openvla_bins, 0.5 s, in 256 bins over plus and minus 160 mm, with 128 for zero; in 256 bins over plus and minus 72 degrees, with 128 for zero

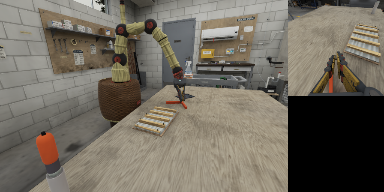R 283 18 949, 0 84 -55, -100 2 4, 6. Base. Camera 1141, -3 -95 -29

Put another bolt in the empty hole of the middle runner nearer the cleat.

87 136 58 175 128 128 7 128 128 128
